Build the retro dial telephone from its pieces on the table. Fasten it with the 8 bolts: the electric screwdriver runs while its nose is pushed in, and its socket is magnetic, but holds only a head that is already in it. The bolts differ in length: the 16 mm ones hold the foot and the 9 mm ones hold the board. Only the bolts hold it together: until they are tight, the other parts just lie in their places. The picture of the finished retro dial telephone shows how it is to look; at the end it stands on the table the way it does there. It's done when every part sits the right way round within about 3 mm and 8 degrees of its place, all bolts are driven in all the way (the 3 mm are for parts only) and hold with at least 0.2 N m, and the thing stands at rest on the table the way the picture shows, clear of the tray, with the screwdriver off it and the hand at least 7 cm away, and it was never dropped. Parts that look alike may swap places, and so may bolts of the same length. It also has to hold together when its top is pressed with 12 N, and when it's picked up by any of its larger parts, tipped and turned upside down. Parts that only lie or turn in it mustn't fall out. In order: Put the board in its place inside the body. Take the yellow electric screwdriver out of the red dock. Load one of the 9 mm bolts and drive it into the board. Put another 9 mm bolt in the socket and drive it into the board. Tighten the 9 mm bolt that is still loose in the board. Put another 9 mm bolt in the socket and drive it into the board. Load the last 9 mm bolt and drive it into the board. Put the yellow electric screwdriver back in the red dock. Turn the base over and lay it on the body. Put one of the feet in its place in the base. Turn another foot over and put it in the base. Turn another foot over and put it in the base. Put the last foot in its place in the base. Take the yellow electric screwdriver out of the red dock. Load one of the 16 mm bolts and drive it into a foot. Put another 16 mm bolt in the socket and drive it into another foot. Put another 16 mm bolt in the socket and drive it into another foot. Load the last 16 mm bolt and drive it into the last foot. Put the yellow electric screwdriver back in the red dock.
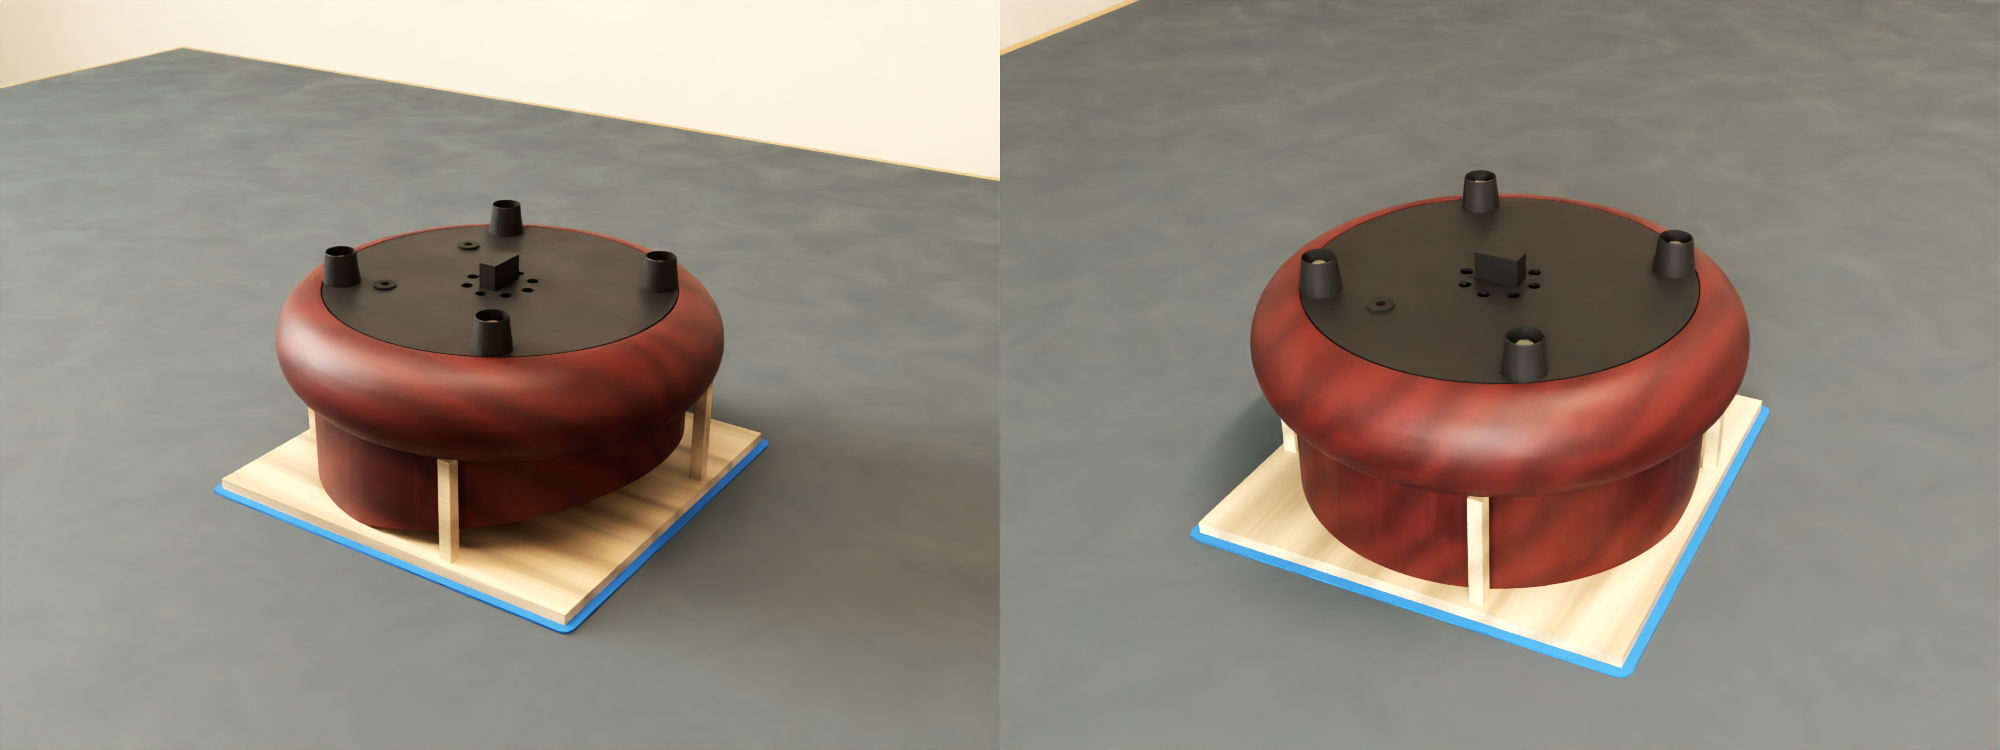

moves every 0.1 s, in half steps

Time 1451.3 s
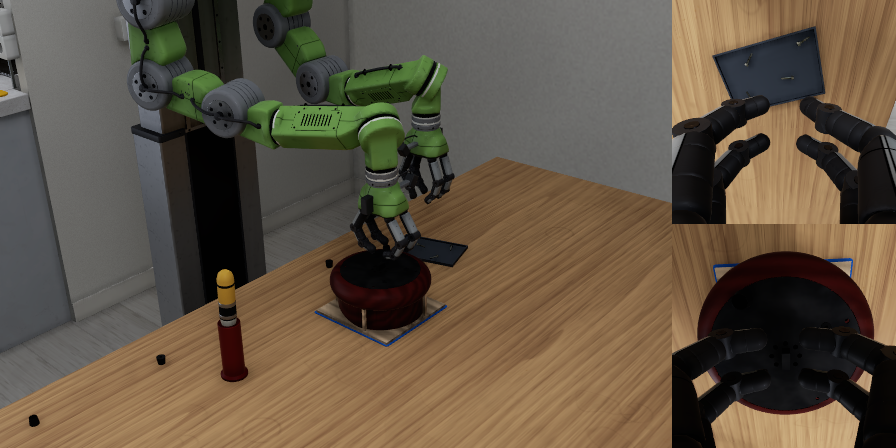C525 R518684618503600504571500430022t519481630i518519630m482519631r482481630e447620651 L543681679500600500428500570024t518520646i518480647m482480647r482519646e489632733

R498508499t500504499i500496498m500496498r500504498
R498514499t500506498i500492497m500492497r500508497
R498522499t500508497i500489495m500489495r500511495
R497526501i500491496m500491496r500509496
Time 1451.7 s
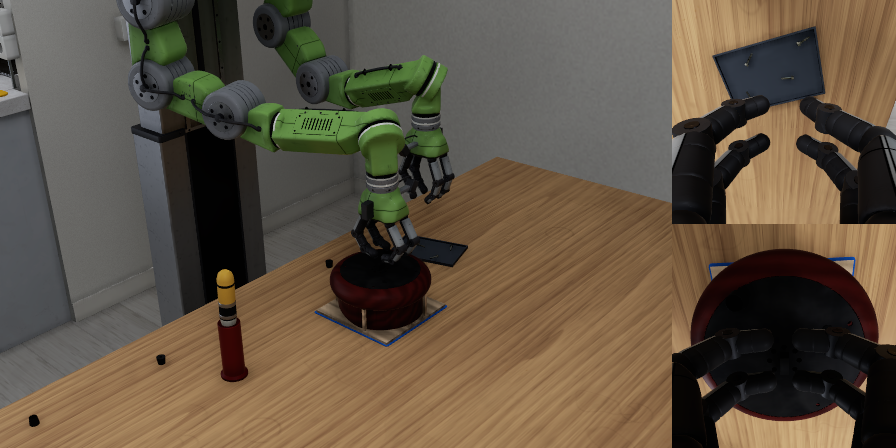C525 R518687617503600504571500430009t519487628i518512628m482512628r482488628e448621651 L543681679500600500428500570024t518520646i518480647m482480647r482519646e489632733

R497522501t500497502i500505503m500504503r500496503
R499514502
Ri500508504m500509505r500491505
Rr500496502
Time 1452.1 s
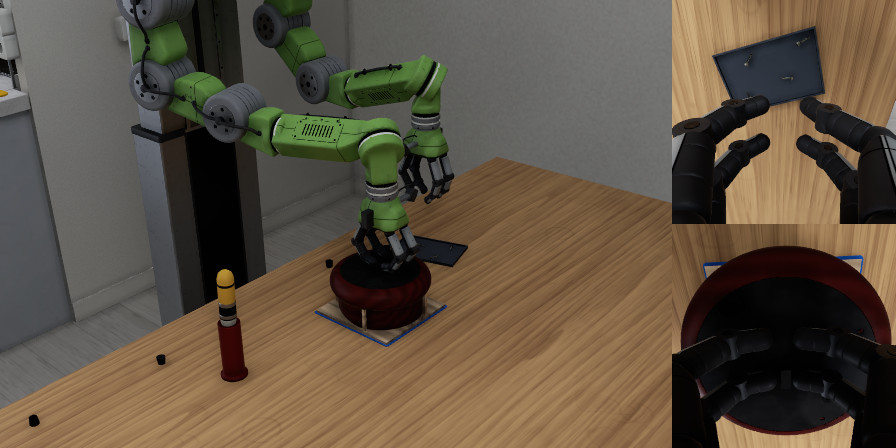C525 R518691617503600504571500430015t519484630i518516630m482515630r482485630e448622651 L543681679500600500428500570024t518520646i518480647m482480647r482519646e489632733

hold
Rt500501500i500499500m500499500r500501500
hold
Ri500499500m500499500
Rt500503499i500497498m500497498r500503498
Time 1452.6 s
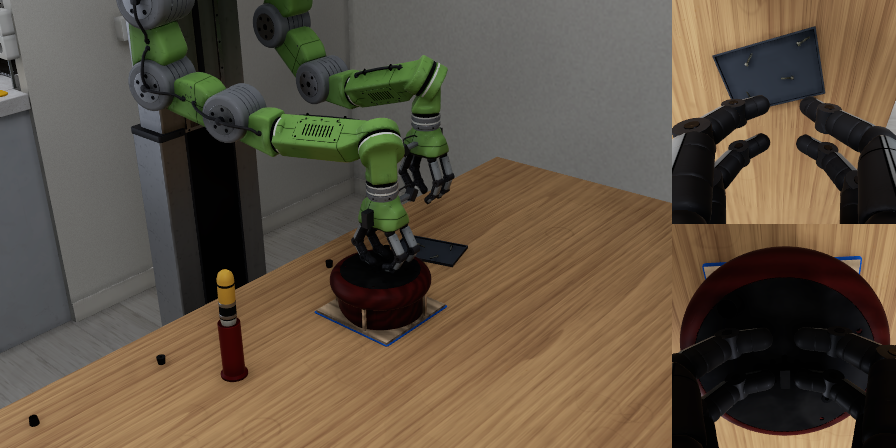C525 R518691617503600504571500430014t519485630i518515630m482516630r482485630e448622651 L543681679500600500428500570024t518520646i518480647m482480647r482519646e489632733

Rt500506497i500492496m500492496r500508496
Rt500509495i500488493m500488493r500513493
Ri500489495m500489495
Rt500496503i500504504m500503503r500496503
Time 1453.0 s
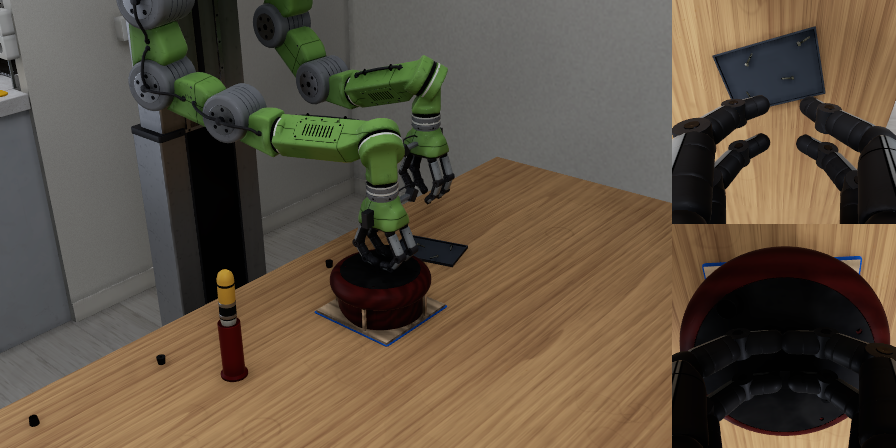C525 R518691617503600504571500430000t519493626i518506625m482510628r482490627e448622651 L543681679500600500428500570024t518520646i518480647m482480647r482519646e489632733

Rt500495504i500505505m500502503r500498503
Ri500506505m500502503r500497504
R497500501t500500501i500501501m500500501r500499501
Rt500504499i500495498m500495498r500504498
Rt500507497i500490495m500491495r500509495
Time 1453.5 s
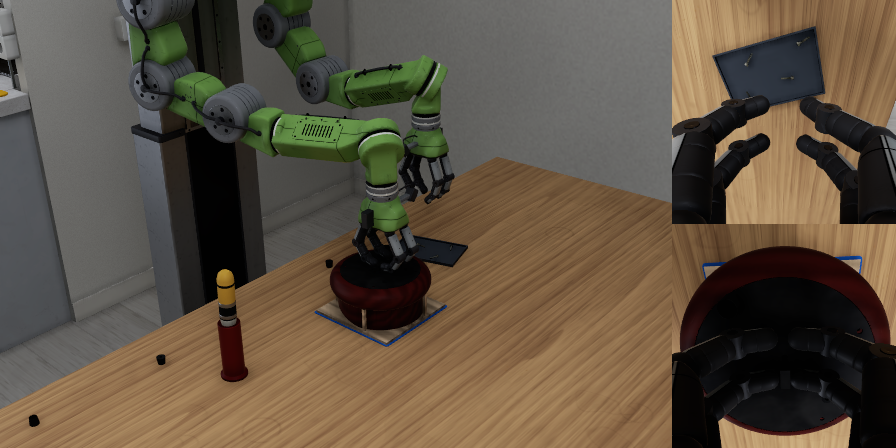C525 R518691617503600504571500430005t519489630i518510630m482512630r482488630e448622651 L543681679500600500428500570024t518520646i518480647m482480647r482519646e489632733

Rt500509494i500486491m500486491r500514491
Rt500509494i500486491m500484489r500515490
Ri500489493
Ri500489493
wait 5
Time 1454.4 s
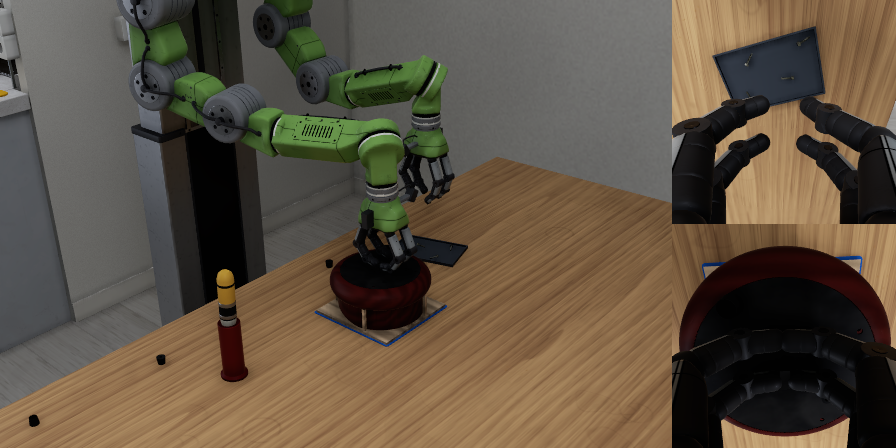C525 R518691617503600504571500430000t519494627i518505627m482510629r482491629e448622651 L543681679500600500428500570024t518520646i518480647m482480647r482519646e489632733

hold
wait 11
R497496501498498499500
R497496501498496499500
R497496501499496502500
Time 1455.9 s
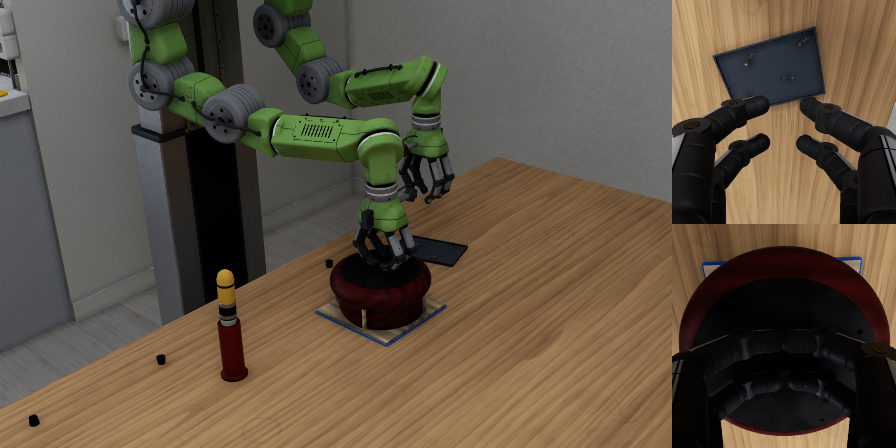C525 R518691617503600503572500431000t519494627i518505627m482510629r482491629e447622651 L543681679500600500428500570024t518520646i518480647m482480647r482519646e489632733

hold
R497498501500498500500
hold
Rt500506497i500490494m500485491r500514492
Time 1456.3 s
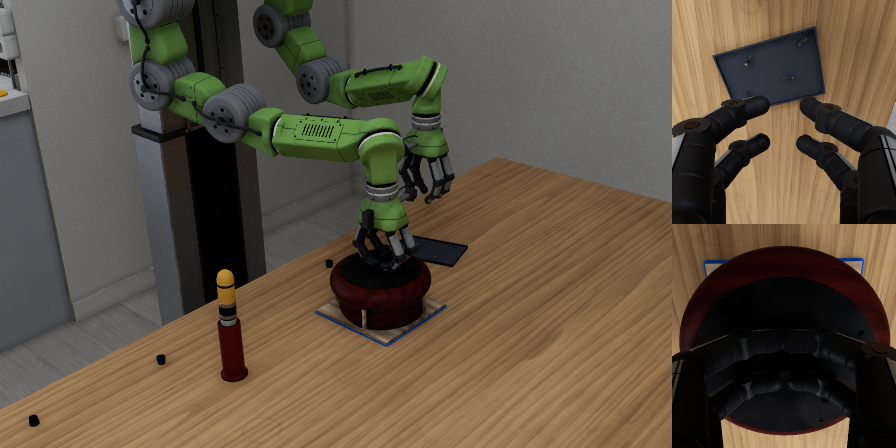C525 R518691617503600503573500432000t519494628i518505627m482510630r482491629e448622651 L543681679500600500428500570024t518520646i518480647m482480647r482519646e489632733

Rt500503499i500495498m500490495r500509496
Rt500496502i500505502m500499500r500499500
R497500501t500494503i500508503m500503501r500496502
Rt500494502
Rm500503500r500496501
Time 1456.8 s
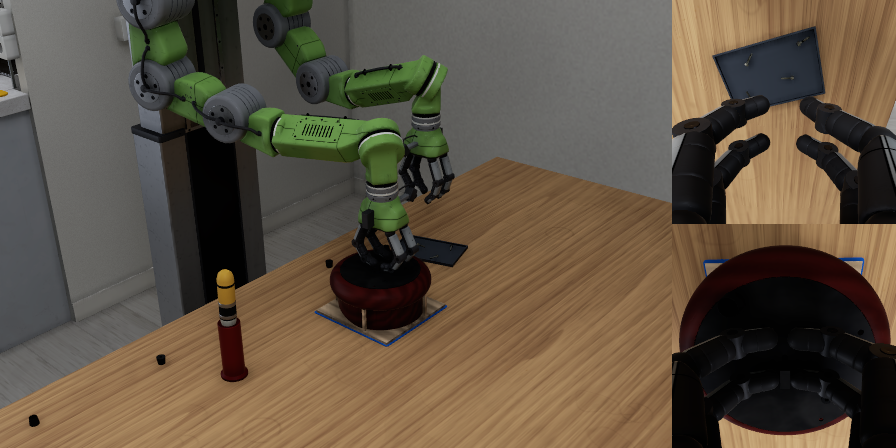C525 R518691617503600503573500432008t519488630i518511630m482512631r482487631e448622651 L543681679500600500428500570024t518520646i518480647m482480647r482519646e489632733

Rr500499500
R499498502
Rt499497500i500504500m500503500r500497500
hold
Rt500497500
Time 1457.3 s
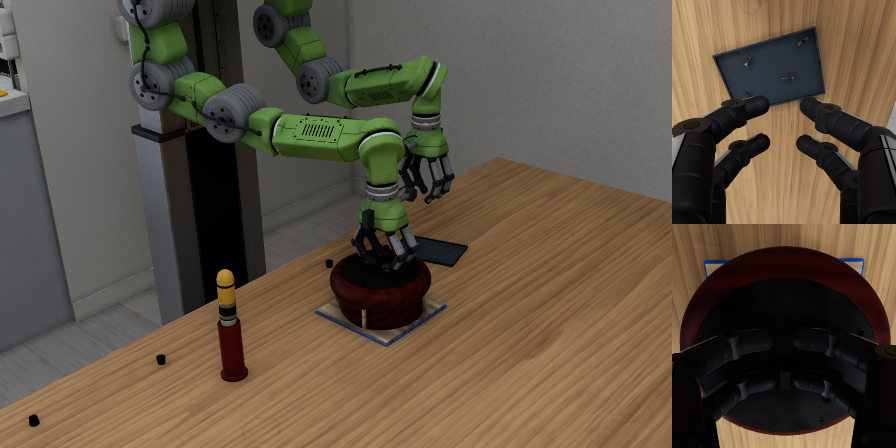C525 R518691618503600503573500432014t518485630i518515630m482515630r482485631e448622651 L543681679500600500428500570024t518520646i518480647m482480647r482519646e489632733

hold
hold
R497496501
R497494501
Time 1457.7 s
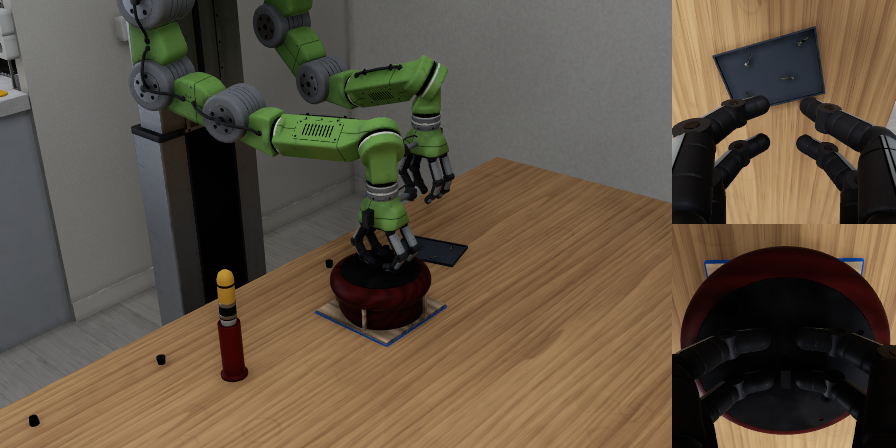C525 R518691618503600503573500432017t519483630i518516630m482516630r482483631e448622651 L543681679500600500428500570024t518520646i518480647m482480647r482519646e489632733

R499490502
R499488502
R497488501
R497492501
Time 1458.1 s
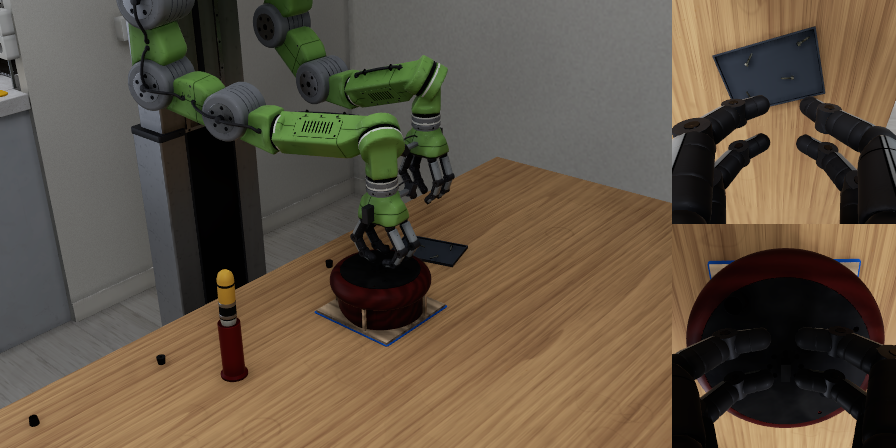C525 R518688618503600503573500432017t519483630i518516630m482516630r482483631e447621651 L543681679500600500428500570024t518520646i518480647m482480647r482519646e489632733

hold
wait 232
R498496499t500498500i500502500m500502500r500498500
R499490502
R499482502
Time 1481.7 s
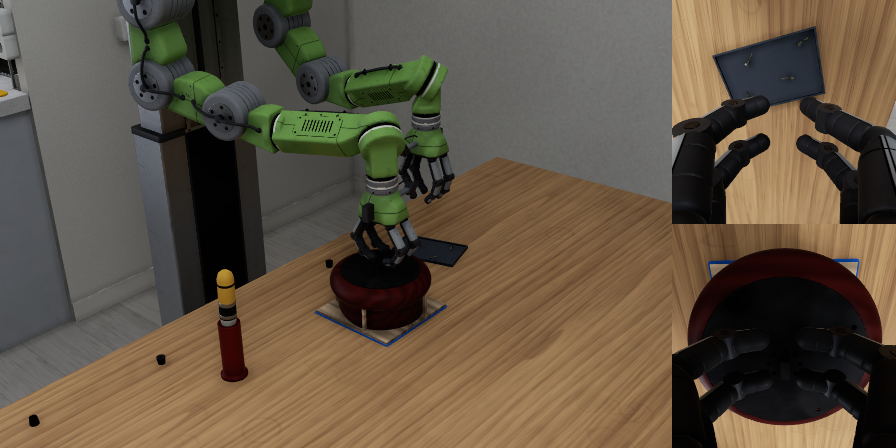C525 R518687618503600503573500432019t519482630i518517630m482517630r482482631e448621651 L543681679500600500428500570024t518520646i518480647m482480647r482519646e489632733

R497480501t500499500i500502500m500502500r500499500
R497482501i500501500m500501500e501502498
R500488500
hold
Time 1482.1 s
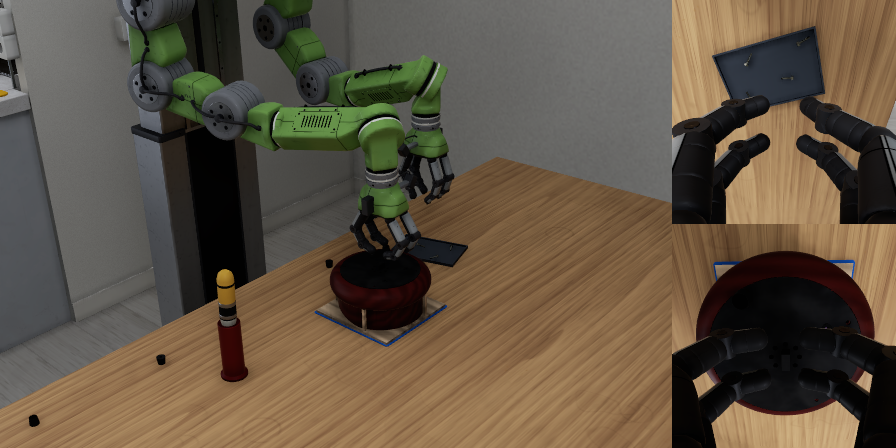C525 R518684618503600503573500432021t519481630i518519630m482519631r482481631e447621651 L543681679500600500428500570024t518520646i518480647m482480647r482519646e489632733

hold
hold
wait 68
Rt500502500i500498500m500498500r500501500
R497502501500502500500i500497499m500497499r500503499
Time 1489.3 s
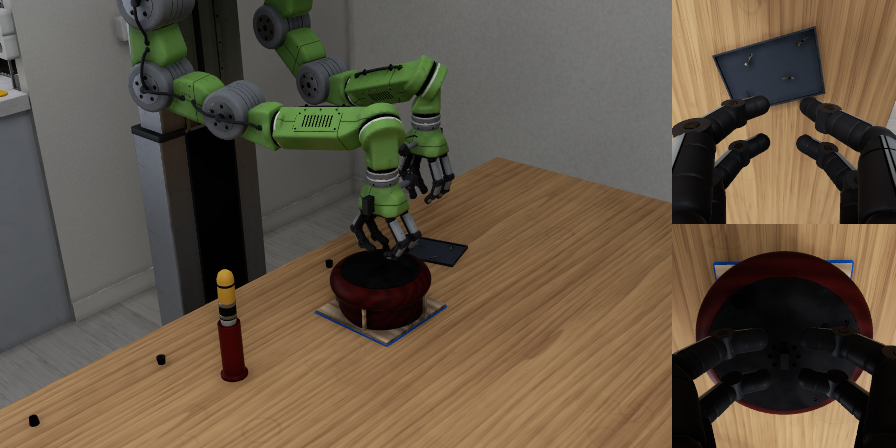C525 R518684618503600503573500432020t519482630i518518630m482518630r482482631e448621651 L543681679500600500428500570024t518520646i518480647m482480647r482519646e489632733

R497506501500504500500t500504498i500494497m500494497r500507497
R497512501t500505497i500492496m500492496r500509495
R497518501501502498500t500500501i500501501m500501501r500499501
R497522501
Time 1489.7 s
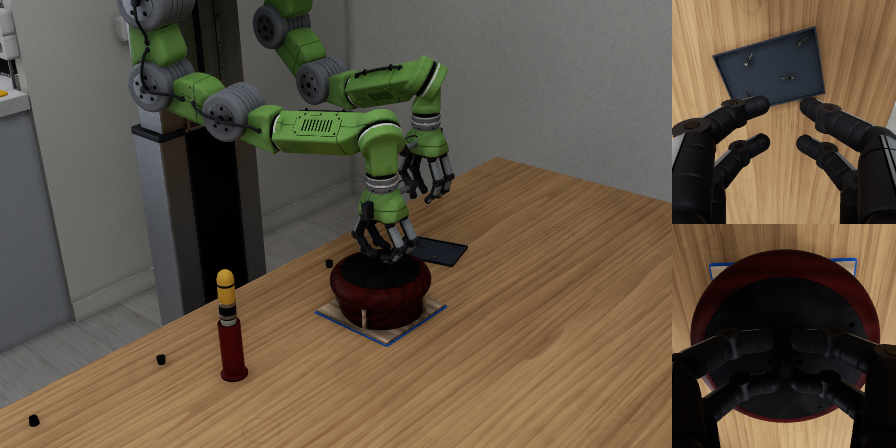C525 R518688618503600504572500430012t519485629i518513629m482514629r482487629e447622651 L543681679500600500428500570024t518520646i518480647m482480647r482519646e489632733

R497520501r500495503
R497514501
R497510501
R497506501
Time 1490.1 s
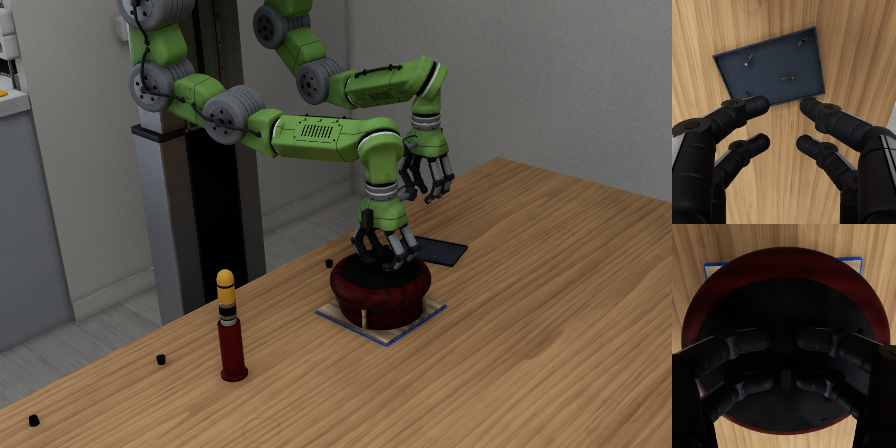C525 R518691618503600504572500430017t519484631i518517630m482517630r482484631e447623651 L543681679500600500428500570024t518520646i518480647m482480647r482519646e489632733

hold
hold
Rt500502499i500499500m500499500r500501500
R500498500t500503499i500498499m500498499r500503499
Rt500505498i500494498m500494498r500506498
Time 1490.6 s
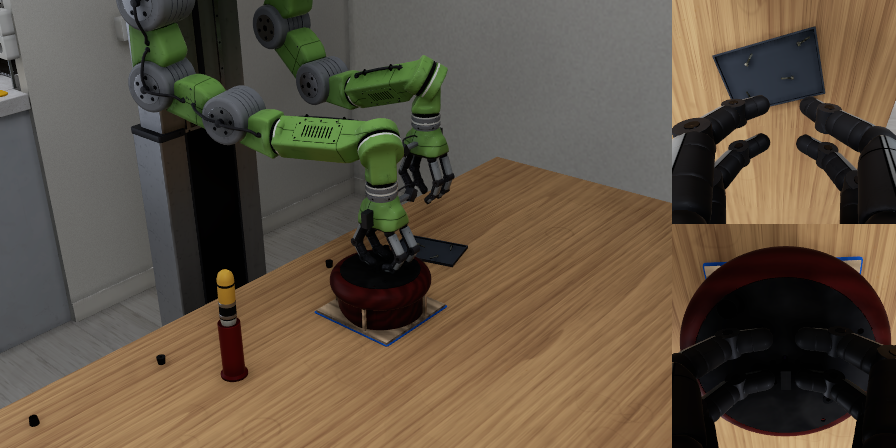C525 R518691617503600504572500430014t519486630i518516630m482516630r482485630e447623651 L543681679500600500428500570024t518520646i518480647m482480647r482519646e489632733

Rt500507497i500490495m500490495r500510495
Rt500509495i500487493m500487493r500513493
Rt500498502i500502502m500502502r500498502
Rt500496503i500505504
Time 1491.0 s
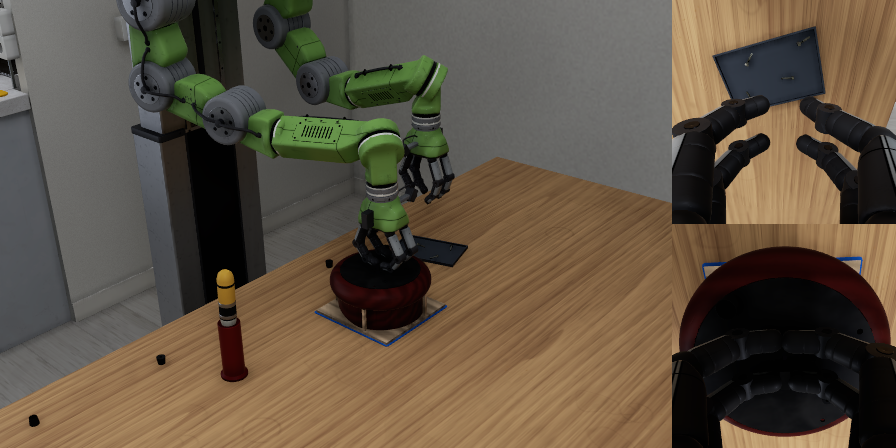C525 R518691617503600504572500430002t519490629i518508627m482511629r482490629e447623651 L543681679500600500428500570024t518520646i518480647m482480647r482519646e489632733

Rm500502503r500497503
Rt500500501i500501502r500500502
Rt500501500i500499500m500499500r500501500
Rt500505498i500494498m500494497r500506497
Rt500507496i500490495m500489494r500511494
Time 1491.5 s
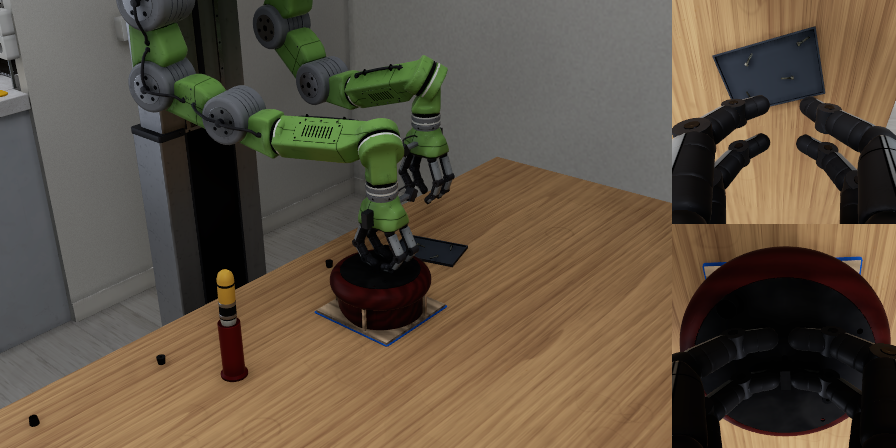C525 R518691617503600504572500430005t519490630i518510630m482512630r482489630e447623651 L543681679500600500428500570024t518520646i518480647m482480647r482519646e489632733

Rt500507496i500490495r500510494
Rt500506496i500490494m500487492r500512492
Rt500507496i500489493m500485490r500515490
hold
Rm500484490
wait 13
R497496501
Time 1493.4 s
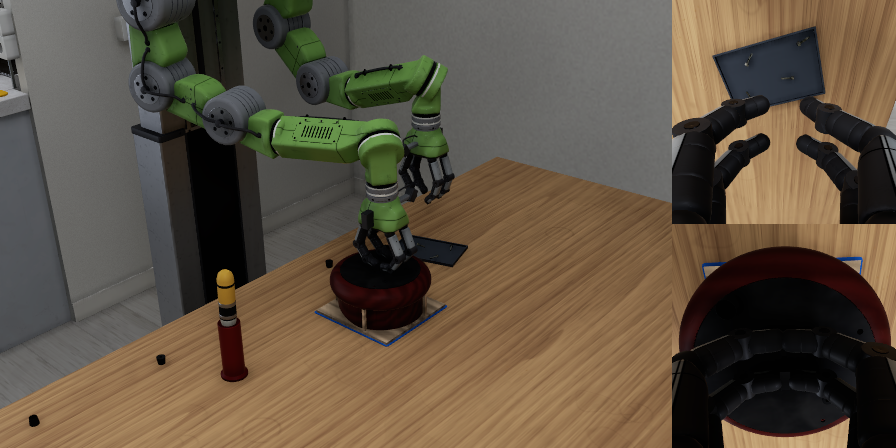C525 R518691617503600504572500430000t519494628i518505627m482510630r482491629e447623651 L543681679500600500428500570024t518520646i518480647m482480647r482519646e489632733

R497496501500498500500
R497496501500496500500
R497496501500496500500
hold
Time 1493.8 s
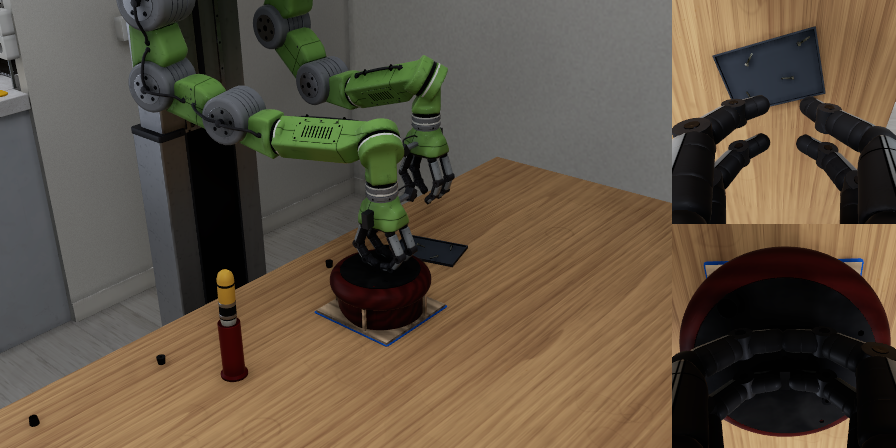C525 R518691618503600504573500432000t519494628i518505627m482510630r482491629e447623651 L543681679500600500428500570024t518520646i518480647m482480647r482519646e489632733

R497496501
hold
Rt500505497i500491495m500486492r500513492
R497498501t500501500i500498499m500493496r500507496
Rt500494502i500506502m500501500r500498500
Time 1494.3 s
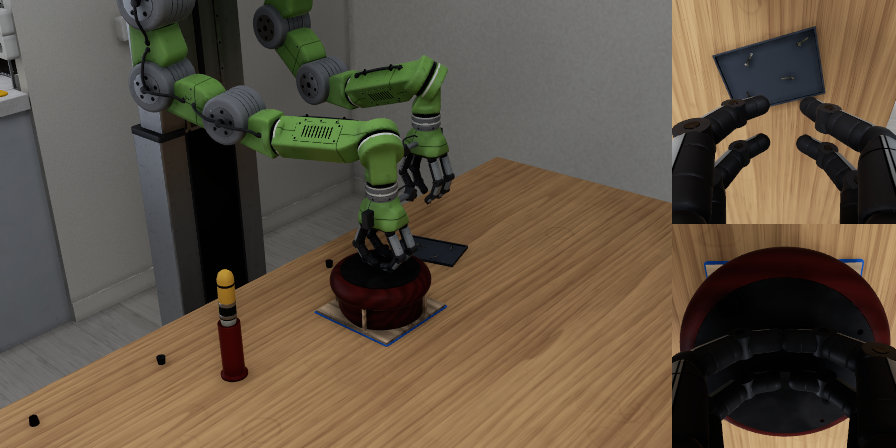C525 R518691618503600504573500432000t519493628i518506628m482510630r482491630e447623651 L543681679500600500428500570024t518520646i518480647m482480647r482519646e489632733

Rt500493503i500508503m500503501r500496501
Rm500503501r500496501
Rt500498501i500503502
Rt500496500i500505500m500505500r500495500
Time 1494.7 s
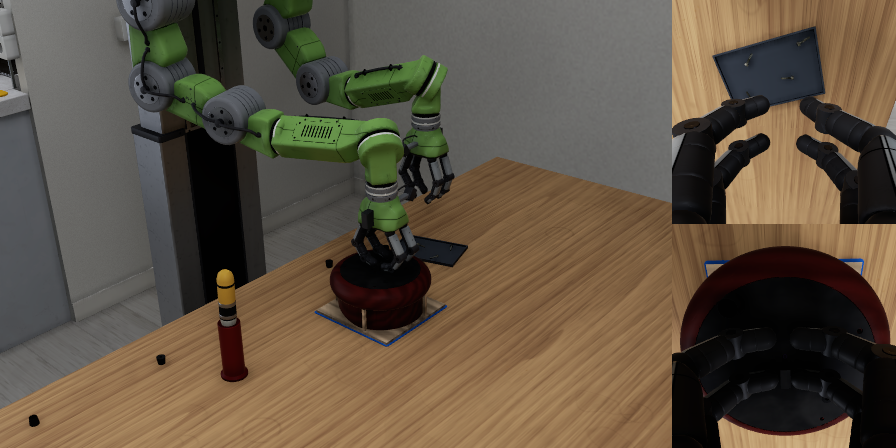C525 R518691618503600504573500432009t519487631i518512631m482513631r482487630e447623651 L543681679500600500428500570024t518520646i518480647m482480647r482519646e489632733

Ri500504500m500504500r500496500
hold
Rm500501500
hold
R497496501
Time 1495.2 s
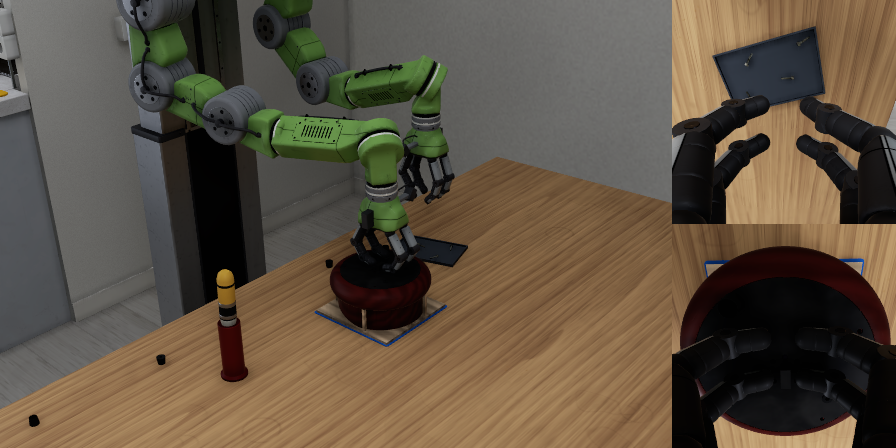C525 R518691618503600504573500432016t519484630i518516630m482517631r482483630e447623651 L543681679500600500428500570024t518520646i518480647m482480647r482519646e489632733

R497492501
R497490501
R499488502
R499488502
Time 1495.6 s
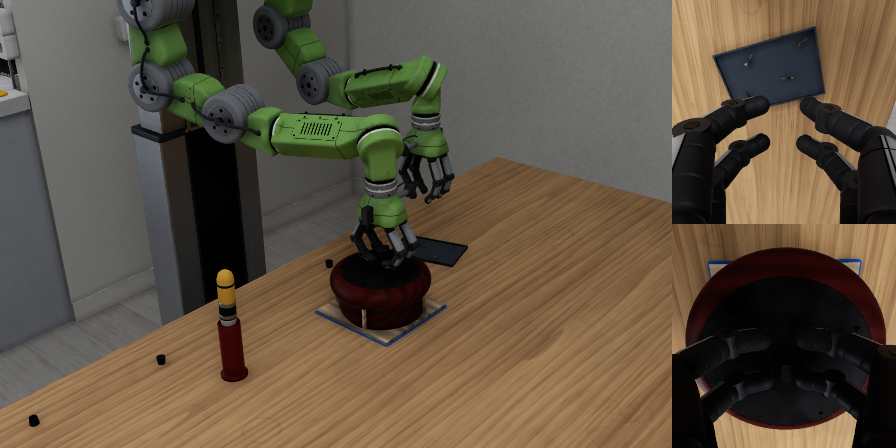C525 R518689618503600504573500432016t519484630i518516630m482517631r482483630e447623651 L543681679500600500428500570024t518520646i518480647m482480647r482519646e489632733

hold
hold
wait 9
Ri500501500
R497492501t500498500i500502500m500502500r500499500
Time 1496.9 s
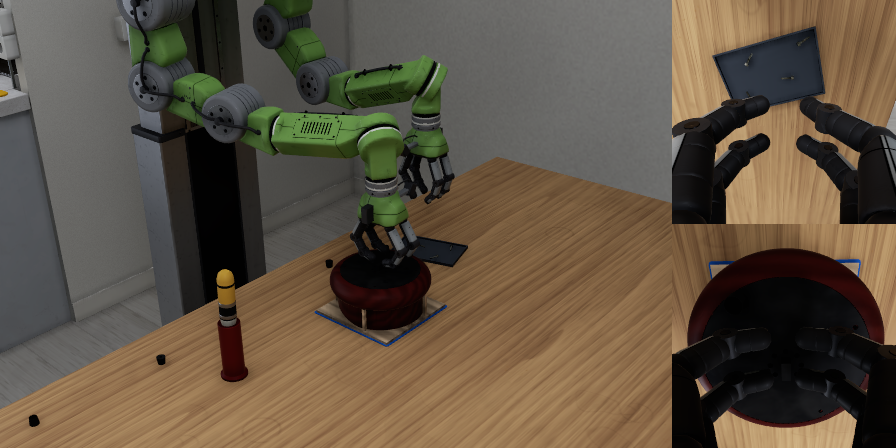C525 R517688618503600504573500432017t519484630i518517630m482517631r482483630e447622651 L543681679500600500428500570024t518520646i518480647m482480647r482519646e489632733

R497484501t500499500i500501500m500501500r500499500
R498480499t500498500i500502500m500502500r500498500
R500480500
R497486501
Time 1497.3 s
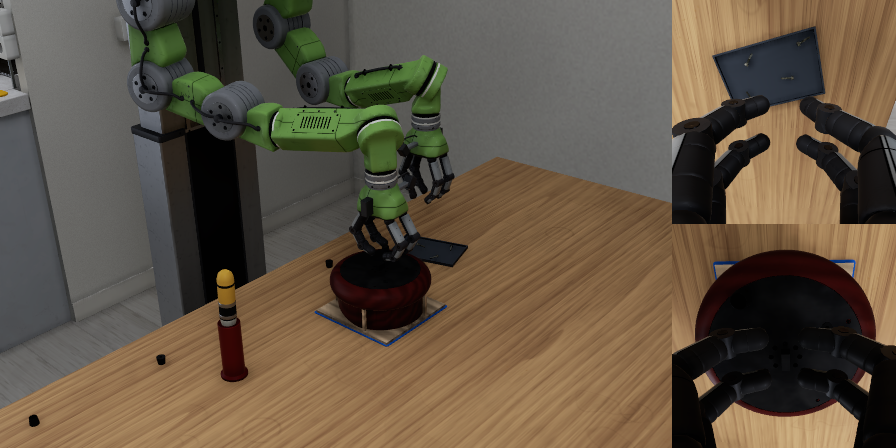C525 R517684618503600504573500432021t519482630i518518631m482519631r482482631e447621651 L543681679500600500428500570024t518520646i518480647m482480647r482519646e489632733

R497492501
hold
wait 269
Lt500504501i500496501m500496501r500504501
Lt500518504i500482504m500482504r500518504
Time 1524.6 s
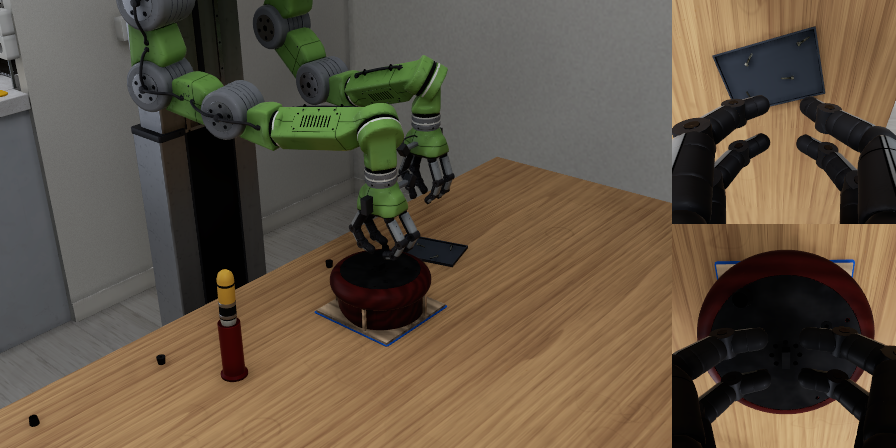C525 R517684618503600504573500432021t519481630i518519631m482519631r482481631e447621651 L543681679500600500428500570025t518521647i518480647m482480647r482520647e489632733

Lt500537504i500463504m500463504r500537504
Lt500544500i500454500m500454500r500547500
Lt500537496i500462496m500462496r500538496
Lt500520496
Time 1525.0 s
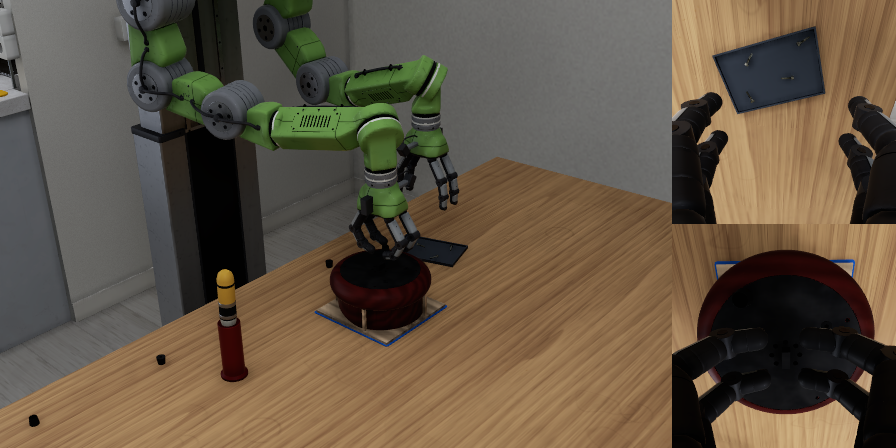C525 R517684618503600504573500432021t519481630i518519631m482519631r482481631e447621651 L543681679500600500428500570115t518566649i518435650m482435650r482565650e489632733

Lr500509497
Lt500502499
hold
hold
